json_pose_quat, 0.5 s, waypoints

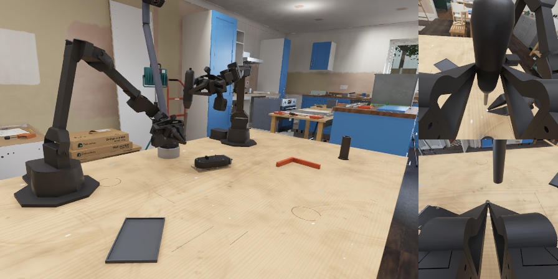R 206 -102 121, 88 3 -47, 3 -100 0, 2. L 238 -109 304, -22 -92 -32, -98 20 8, 32. Camera 836 -689 337, -64 74 -23, 75 66 4
{"right": {"position": [0.206, -0.102, 0.121], "rotation": [0.009, -0.858, -0.012, -0.513], "gripper": 0.002}, "left": {"position": [0.238, -0.109, 0.304], "rotation": [0.472, 0.531, -0.614, 0.343], "gripper": 0.032}}

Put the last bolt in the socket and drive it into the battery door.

{"right": {"position": [0.209, -0.102, 0.121], "rotation": [0.008, -0.858, -0.010, -0.514], "gripper": 0.000}, "left": {"rotation": [0.473, 0.531, -0.614, 0.342], "gripper": 0.021}}
